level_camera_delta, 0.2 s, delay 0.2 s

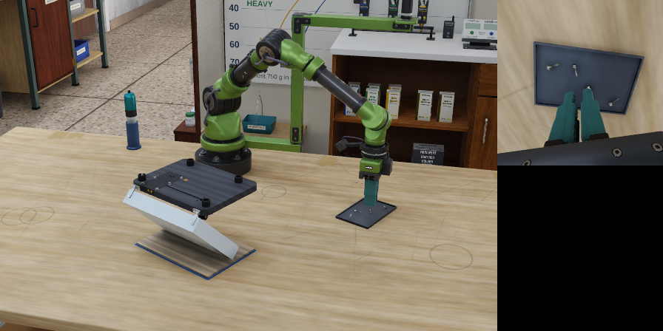R 305 792 1592, 0 100 0, 37 1 93, 10. Camera 840, 0 40 92, 100 1 0

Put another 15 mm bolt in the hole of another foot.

R483514507501496500500
